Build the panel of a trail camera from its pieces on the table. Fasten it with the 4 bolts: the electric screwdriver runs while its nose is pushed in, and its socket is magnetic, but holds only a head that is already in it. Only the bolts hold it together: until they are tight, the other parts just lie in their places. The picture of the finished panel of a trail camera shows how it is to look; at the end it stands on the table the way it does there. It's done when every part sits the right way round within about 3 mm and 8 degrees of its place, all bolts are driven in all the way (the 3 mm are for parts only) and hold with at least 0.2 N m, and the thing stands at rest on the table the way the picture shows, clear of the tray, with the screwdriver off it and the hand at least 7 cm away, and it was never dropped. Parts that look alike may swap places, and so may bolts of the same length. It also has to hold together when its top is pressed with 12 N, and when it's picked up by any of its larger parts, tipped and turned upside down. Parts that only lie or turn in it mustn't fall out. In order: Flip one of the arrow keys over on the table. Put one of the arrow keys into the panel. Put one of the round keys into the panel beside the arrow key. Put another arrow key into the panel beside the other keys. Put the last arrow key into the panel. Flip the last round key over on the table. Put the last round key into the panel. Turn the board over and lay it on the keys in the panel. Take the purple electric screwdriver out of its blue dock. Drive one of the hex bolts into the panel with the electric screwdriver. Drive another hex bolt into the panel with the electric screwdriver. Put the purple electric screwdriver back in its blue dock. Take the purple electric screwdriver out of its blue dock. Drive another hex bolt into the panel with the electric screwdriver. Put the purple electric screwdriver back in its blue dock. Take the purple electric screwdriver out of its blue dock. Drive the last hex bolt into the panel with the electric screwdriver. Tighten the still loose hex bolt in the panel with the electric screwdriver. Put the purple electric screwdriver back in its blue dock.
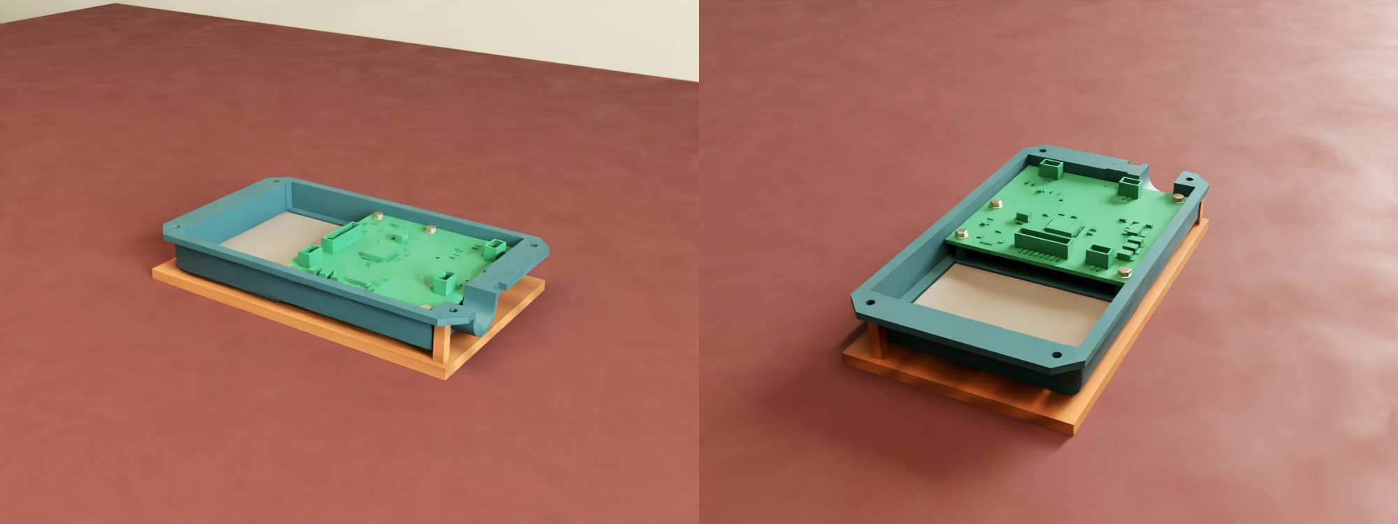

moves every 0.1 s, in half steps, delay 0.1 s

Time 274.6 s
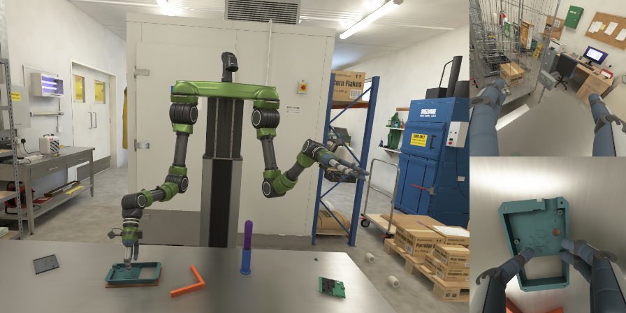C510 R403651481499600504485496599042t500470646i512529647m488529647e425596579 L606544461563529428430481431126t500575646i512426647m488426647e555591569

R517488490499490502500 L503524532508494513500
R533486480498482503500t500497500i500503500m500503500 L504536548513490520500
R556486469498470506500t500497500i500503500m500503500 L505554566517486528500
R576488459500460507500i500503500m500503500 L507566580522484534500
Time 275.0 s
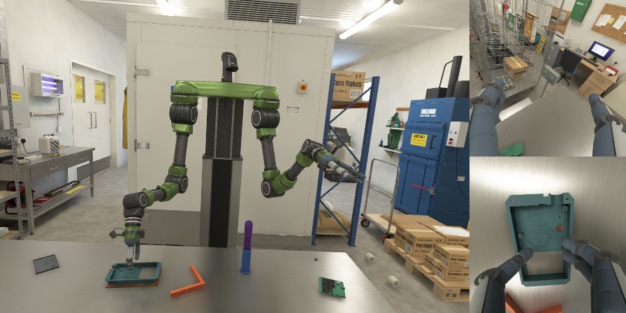C510 R406650479498600503479497598046t500468646i512531647m488531647e425596578 L606549467562538431434479428126t500575646i512426647m488426647e555592571

R594490451498450509500t500496500i500505500m500505500 L509580592526482539500
R608492443498444509500t500497500i500503500m500503500 L508584596528480543500
R618494446497442510500t500495500i500505500m500505500 L505588596528480543500
R624492448496442509500t500497500i500503500m500503500 L503588592529480544500
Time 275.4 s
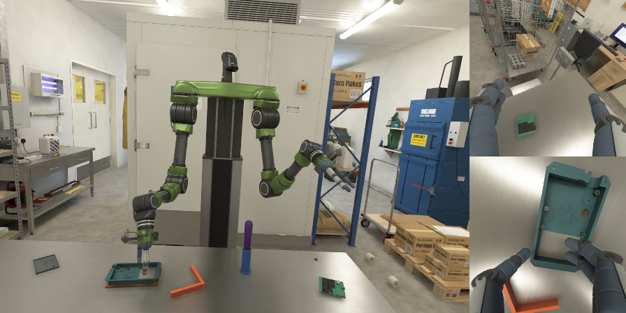C510 R421648470492600501453495588054t500464646i512535647m488535647e427595572 L607562481558559444446476419126t500575646i512426647m488426647e553594577

R625490453494442508500t500494500i500506500m500506500 L505586594528480543500
R624488458494442508500t500497500i500503500m500503500 L507586595529478544500
R622488464494444508500t500494500i500506500m500506500 L508586596529478544500
R624488468494446505500t500497500i500503500m500503500 L508588596529480544500
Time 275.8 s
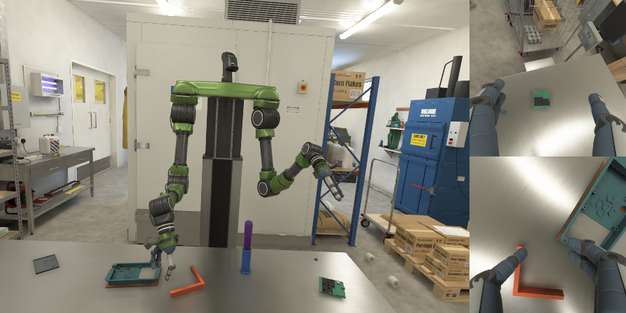C510 R441647463487599495428494569064t500459646i512540647m488540647e431593565 L608577496546580461462478410126t500575646i512426647m488426647e551596583

R625488476494446505500t500494500i500506500m500506500 L508588596528480543500
R626486482494448505500t500497500i500503500m500503500 L508588596528480543500
R627484487492448504500t500495500i500506500m500506500 L510588597529480544500
R628484493492450504500i500504500m500504500 L510588597529480544500
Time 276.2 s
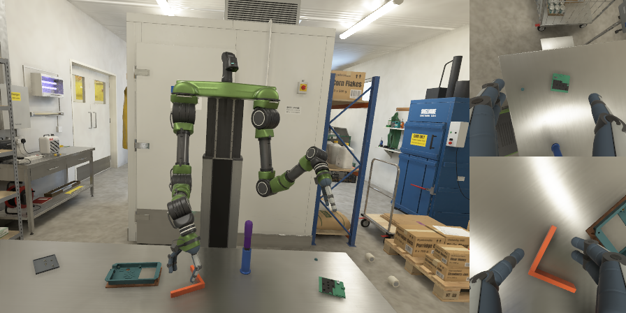C510 R462645458485598488411492544074t500454646i512545647m488545647e436590558 L609592512528594478477484404126t500575646i512426647m488426647e550596588

R630484497492450501500t500495500i500506500m500506500 L509588599529480544500
R630484503493450502500i500503500m500503500 L506588599528480543500
R630482507492452501500t500495500i500505500m500505500 L507586598529480542500
R626482512492452501500 L509586594527480540500
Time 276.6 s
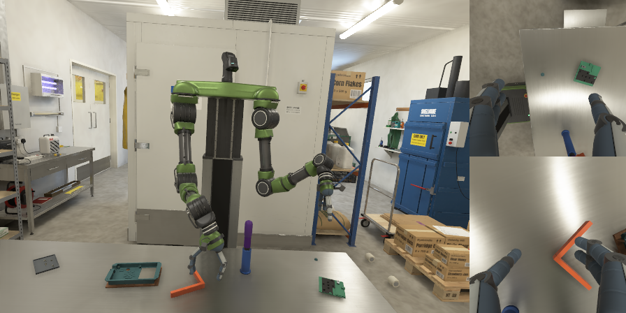C510 R483643458488597480402492518084t500449646i512550647m488550647e443588554 L610607528504600495491496401126t500575646i512426647m488426647e549597591

R625482516492454501500t500495500i500505500m500505500 L511578583525482536500
R624482521492454501500 L509568569522486531500
R624480525491456498500t500496500i500504500m500504500 L506550549516490522500
R622480531491456498500t500496500i500504500m500504500 L502532534509494514500
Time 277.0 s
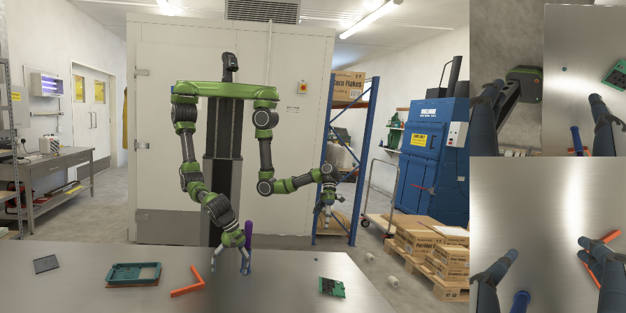C510 R507640460494596471401490489095t500443646i512555647m488555647e452584551 L611621543482598509500509400126t500575646i512426647m488426647e550597593

R622478537491456498500t500496500i500504500m500504500 L500516520505496506500
R622478541491456498500t500496500i500504500m500504500
R621478545491456498500t500497500i500504500m500504500
R620480550492458497500t500496500i500504500m500504500
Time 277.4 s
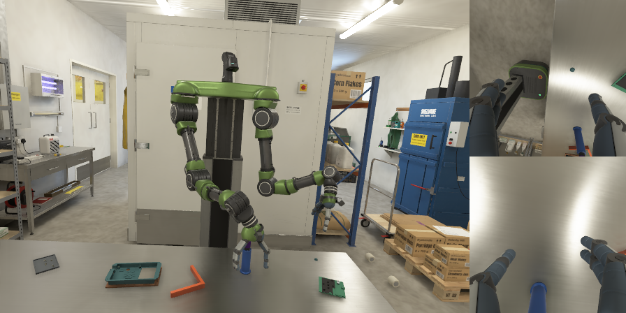C510 R525637465501594467406490468103t500439646i512559647m488560647e458582550 L611623545479597511502512401126t500575646i512426647m488426647e550597593

R619480554492458497500
R618480559492458497500t500496500i500504500m500504500 L499498502500500500500
R614478565492458497500
R610478570494460495500t500496500i500504500m500504500
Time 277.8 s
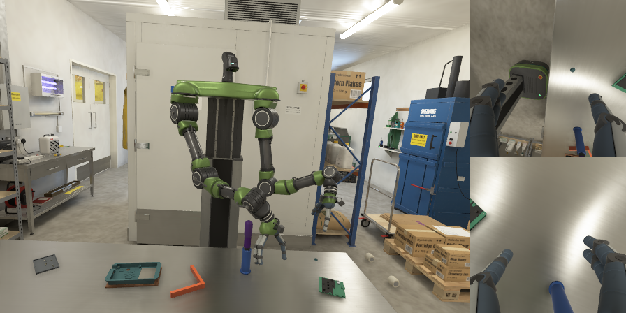C510 R545634474510593464416489447112t500435646i512564647m488564647e466578550 L611623545479597511502512401126t500575646i512426647m488426647e550597593

R606476572492460494500
R605476573492462494500t500497500i500503500m500503500
R603472577492462494500t500498500
R599472581494462495500t500497500i500503500m500503500
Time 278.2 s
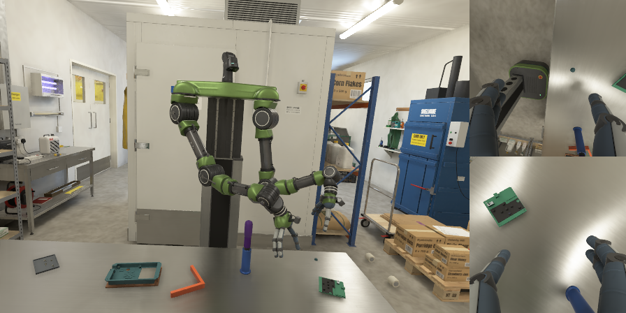C510 R563630485521591463429488431120t500431646i512568647m488568647e474575552 L612623545479597511502512401126t500575646i512426647m488426647e550597593

R595474586494462495500
R591474588495462494500t500497500i500503500m500503500
R586476589495462494500
R583476587493464492500t500497500i500503500m500503500
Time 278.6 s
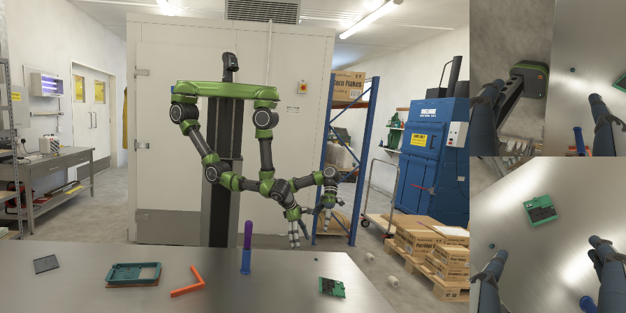C510 R579626499531589465445487417126t500427646i512572647m488572647e481572555 L612623545479597511502512401126t500575646i512426647m488426647e550597593

R573480579495468494500
R563482567495474494500
R544486551498480496500
R530492537498486496500
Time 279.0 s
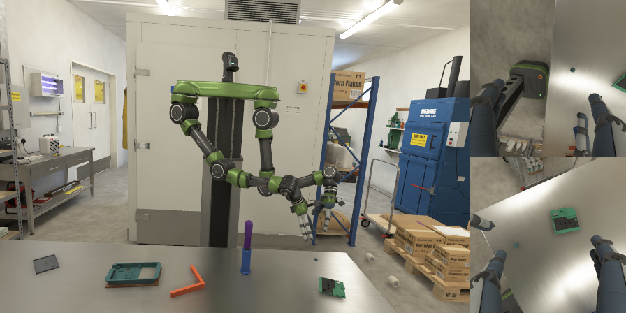C510 R591623512539586469460486410126t500425646i512574647m488574647e487569558 L612623545479597511502512401126t500575646i512426647m488426647e550597593

R514494521
hold
R501498506500498500500
hold
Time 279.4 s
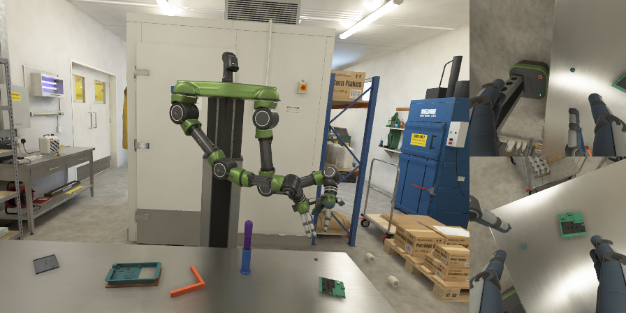C510 R594623515542586470464486408126t500425646i512574647m488574647e489568559 L612623545479597511502512401126t500575646i512426647m488426647e550597593

hold
hold
R496500502 L497500500
R496508502e501510498 L497510500e503512500
R496524502e501524498 L496524502e503526500
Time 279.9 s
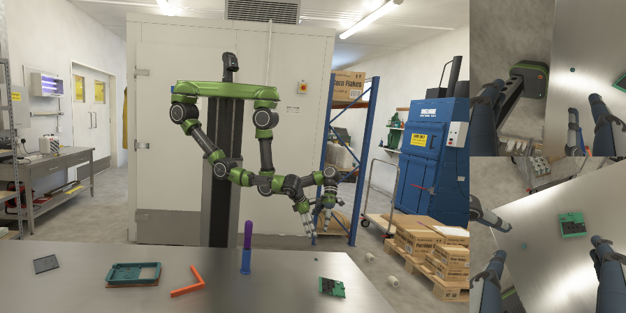C510 R594623515542586470464486408126t500425646i512574647m488574647e489568559 L611624545479597511502512401126t500575646i512426647m488426647e550597593

R498540503e501542498 L498540503e503544500
R499556502e503558500 L499556502e504560498
R499568502e503570500 L499568502e504572498
R499578502e501580498 L499578502e504582498
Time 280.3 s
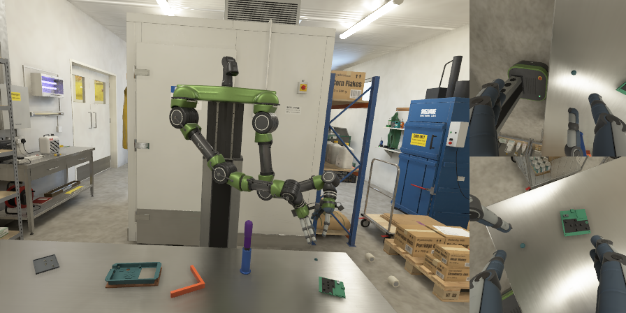C510 R594630515542586470464486408126t500425646i512574647m488574647e489573559 L611631545479597511502512401126t500575646i512426647m488426647e550602593

R499582502e501590498 L498582503e504592498
R499584502e504596498 L498584503e505598496
R499578502e504598498 L499580502e508602496
R499570502e505596496 L497572500e509602494
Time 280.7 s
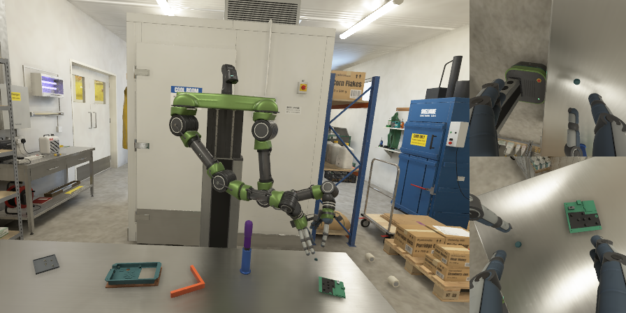C510 R594644515542585470464485408126t500425646i512574647m488574647e489583559 L611644545478597511502512401126t500575646i512426647m488426647e549612593

R500558500e505590496 L497558500e512596494
R500542500e506578495 L496542502e512584494
R501524498e506558495 L498524503e512566494
hold
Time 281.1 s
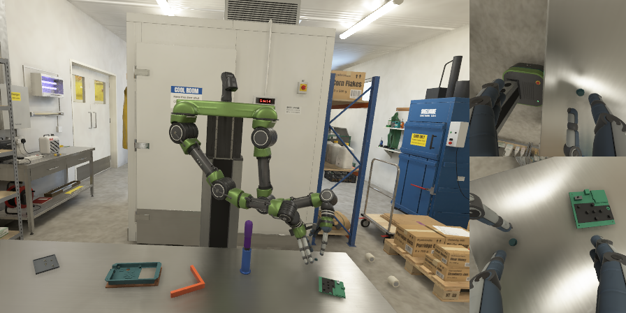C510 R594653515542585470464486408126t500425646i512574647m488574647e489594559 L611654545479597511502512401126t500575646i512426647m488426647e549622593

hold
hold
R498500503
hold
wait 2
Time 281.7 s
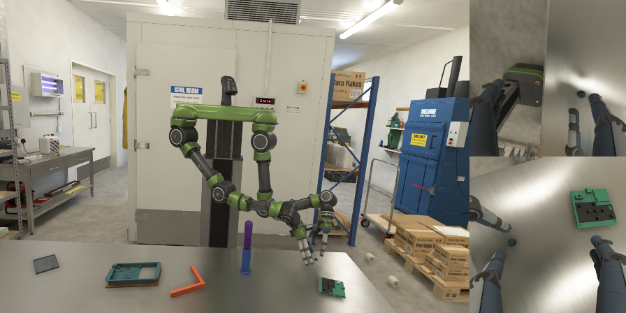C510 R594654515542586470464486408126t500425646i512574647m488574647e489598559 L611655545479597511502512401126t500575646i512426647m488426647e550627593

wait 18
R499500502 L499500502
R501506498 L497506500
R504514495 L496516499
R506520492498500499500 L494524498
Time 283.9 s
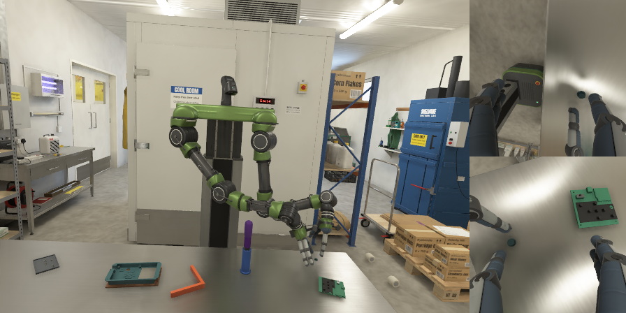C510 R594655515542586470464486408126t500425646i512574647m488574647e490598559 L611655545479597511502512401126t500575646i512426647m488426647e550627593

R508524493 L493528500
R506520495 L493526500
R505514496 L493520502
R504508498 L492514504500498500500
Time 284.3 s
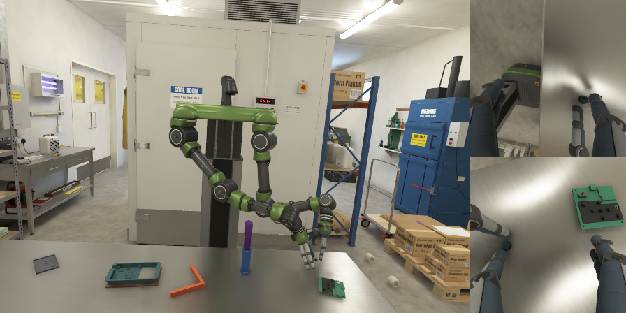C510 R596659514542586470464485408126t500425646i512574647m488574647e491595558 L611660544479597511502512401126t500575646i512426647m488426647e548628594

R504504498 L491508506
L491504506
R497498500 L489500504
R495498504 L489500504
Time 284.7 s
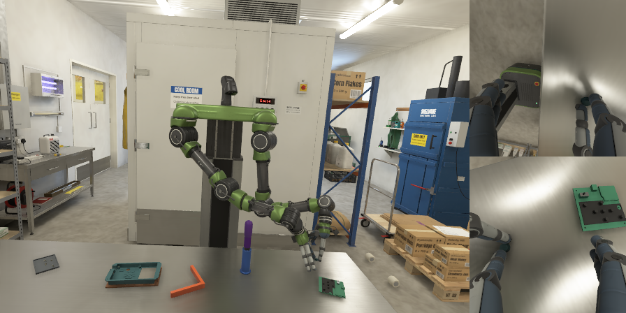C510 R596660513542586470464485408126t500425646i512574647m488574647e493593557 L610661545478597511503512401126t500575646i512426647m488426647e547628594

R493498502 L489498504
R492500504 L489498504
R494498505 L489496504
R494498505 L491494506t500499500
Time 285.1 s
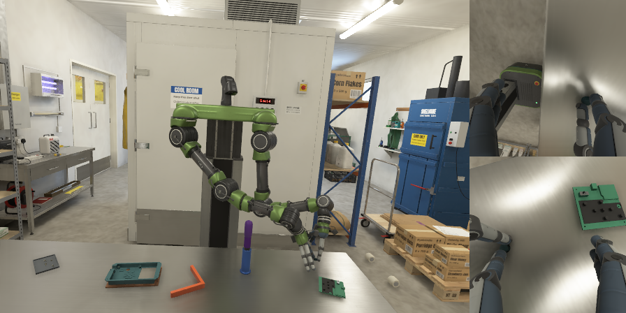C510 R596660513542586470464485408126t500425646i512574647m488574647e492594557 L608661545479597511503512401126t500576645i512426647m488426647e546628595

R494498505 L491492506
R492498504t500501500 L491490506
L491492506
R492500504 L490490507t500498501
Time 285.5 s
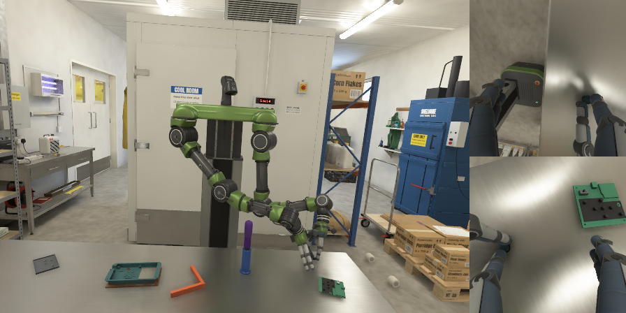C510 R595660514542586470464485408126t500425645i512574647m488574647e491595558 L607660546479597511503512401126t500576645i512426647m488426647e545628596

R492502504 L490490507
R491502506 L488492509
R491502506 L486494509
L487496508t500497501
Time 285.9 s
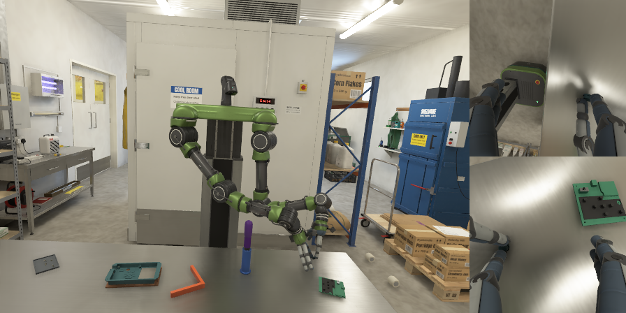C510 R594660514542586470464486408126t500425645i512574647m488574647e490597558 L606659547479597511503512401126t500576645i512426647m488426647e544628596

R492500504 L487496508
R494500505 L487496508t500496502
R494500505 L488496509
R492500507 L488498509503502500500t500496502
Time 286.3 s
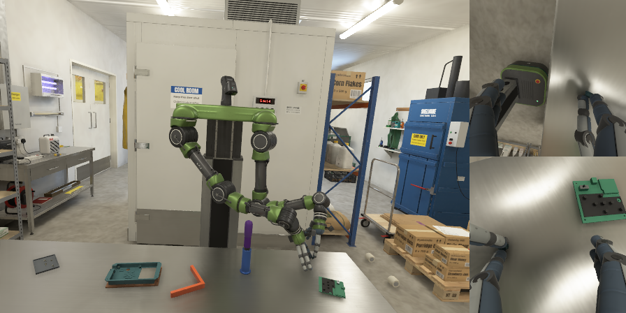C510 R593660515542586470464485408126t500425645i512574647m488574647e489598559 L604658548479597510503511401126t500576645i512426647m488426647e542628597

R491498506 L491500508
R488498506 L490502507t500496502
R487496508 L490502507
R483498510 L488502506
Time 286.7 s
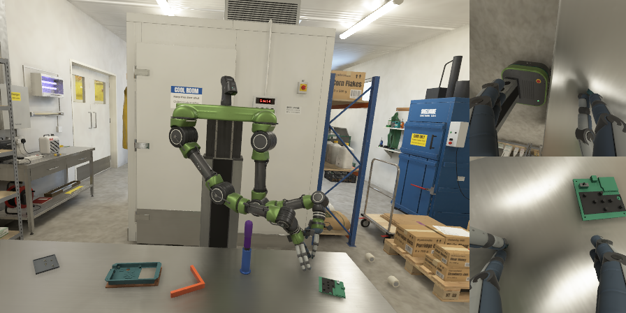C510 R592660516542586470464485408126t500425645i512574647m488574647e488600560 L602658548479597510502511401126t500575646i512426647m488426647e541628598

R482498511 L488504506
R483498510 L488504506
R483496510 L488504509
R484492508 L488504509
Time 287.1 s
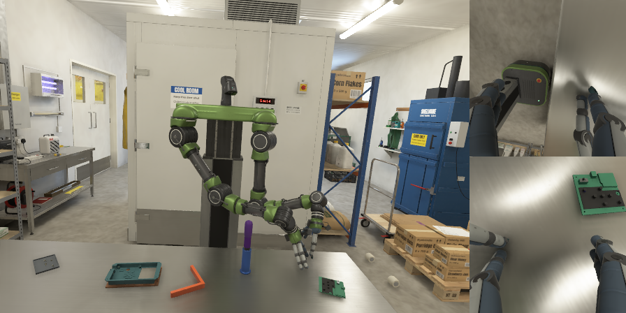C510 R589660517542586470464485408126t500425645i512574647m488574647e485603561 L601658549479597511502511401126t500574646i512426647m488426647e539628598

R486484509 L491500508t500499500
R486474509 L496492505
R488466509 L506482499
R490464507 L517474490
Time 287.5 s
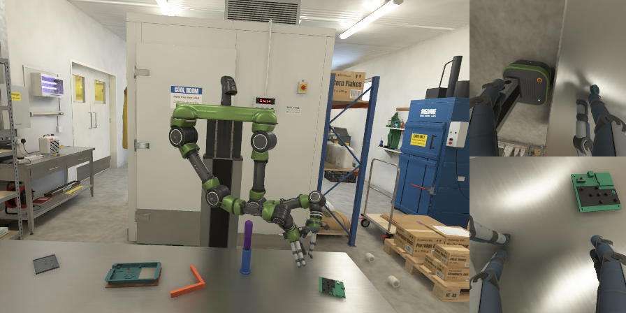C510 R587658518542586470464485408126t500425645i512574647m488574647e482605563 L600657550479597511502512401126t500573646i512426647m488426647e538628599

R491470506 L526470485t500501499
R494480505 L529472484t500502499
L525476486
L517482490
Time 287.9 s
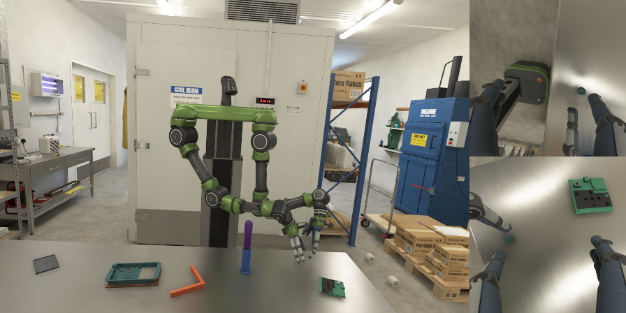C510 R586653519542586470464485408126t500425645i512574647m488574647e481607563 L604653548479597512502512401126t500574646i512426647m488426647e543628596

hold
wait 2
R497498500
hold
hold
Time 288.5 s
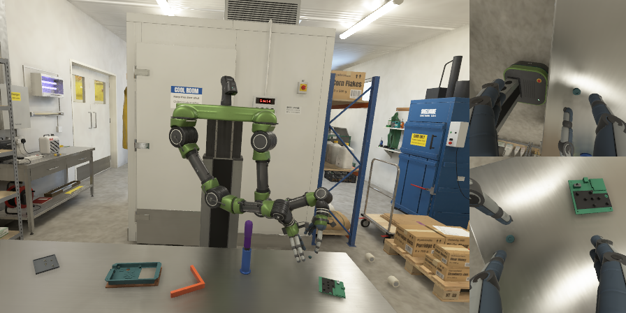C510 R586653519542586470464485408126t500425645i512574647m488574647e481607563 L606652547479597512502512401126t500575645i512426647m488426647e546628595

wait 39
R499496502
R499490502 L499492502
R498480499 L497486500t500498501i500502501m500502501
R496466495498502496500 L495480496498504499500t500489504i500509503m500509503
R491448486496502492500 L493480492497508498500t500480506i500515505m500515505
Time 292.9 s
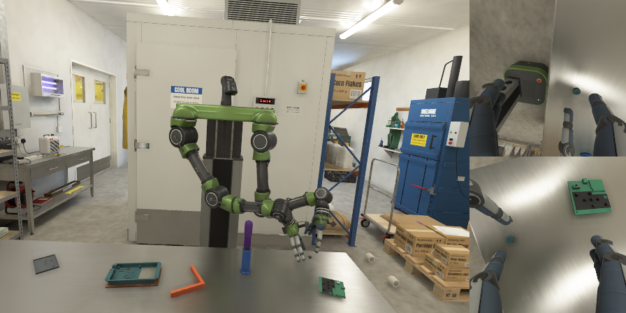C510 R586652519542586470464485408126t500425645i512574647m488574647e481607563 L606651547479597512502512401126t500574646i512426647m488426647e546628595

R484428475492504487500 L491482486495514494500t500469505i500523505m500523505
R475412466488506483500 L488488479492518491500t500477503
R463400460484508478500 L486498472490524487500t500478499i500517501m500517501
R452398457482510477500 L484508468488528486500t500492498i500507499m500507499
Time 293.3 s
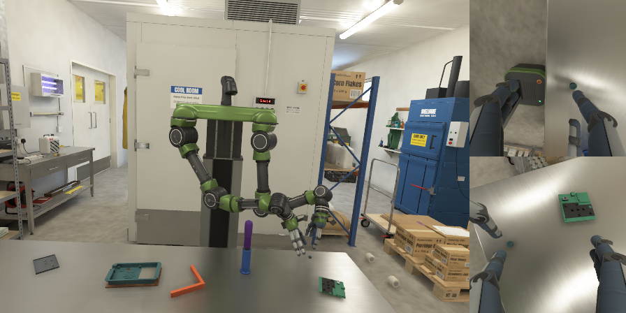C510 R584642515547582466462484409126t500425645i512574647m488574647e479608563 L605648545482598511496510401082t500546652i512447652m488447652e546628594

R444398451482512474500 L482514464488530486500t500489496i500510498m500510498
R437402448481514476500 L482516464488530486500t500486494i500523493m500523493
R431406446481514476500 L482516464488530486500t500471486i500530490m500530490
R424408445481516478500 L484516468488528489500t500498498i500511497m500511497
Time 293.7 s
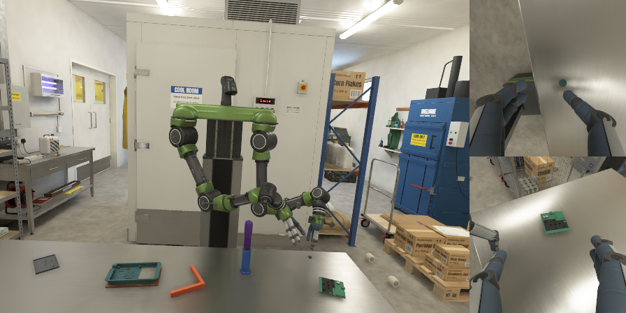C510 R575623506555569454452481414126t500425645i512574647m488574647e470614564 L602651538492600506479504402041t500527647i512469648m488469648e543628596

R418412446483516480500 L485514474490524490500t500504501i500500501m500500501
R414416448483516482500 L487512480492518491500t500508504i500497502m500497502
R408420449483518482500 L491506486493512492500
R404426448484518485500 L494502491495508496500
